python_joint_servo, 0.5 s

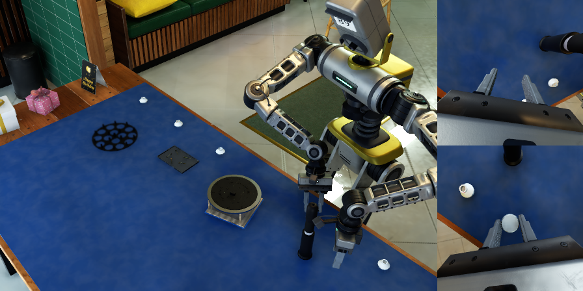R joints 75 -3 -115 101 -134 57 65, 303 144 48, 23 36 -91, 84 -54 0, 36. L joints 106 73 -125 104 -93 64 -12, 420 386 133, 11 0 -99, -67 -74 -8, 54. Torso joints 429. Base. Camera 1149 983 1280, -38 -67 -64, -87 50 -1
right.servo_j([1.315, -0.051, -1.999, 1.770, -2.339, 1.001, 1.129])
right.gripper.move(0.036)
left.servo_j([1.850, 1.273, -2.182, 1.811, -1.631, 1.120, -0.208])
left.gripper.move(0.054)
torso.move(0.429)
base.move(0.000, 0.000, 0.000)

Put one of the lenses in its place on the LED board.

right.servo_j([1.471, 0.132, -1.892, 1.917, -2.181, 1.092, 1.163])
right.gripper.move(0.035)
left.servo_j([1.737, 1.394, -2.217, 2.133, -1.853, 1.121, 0.602])
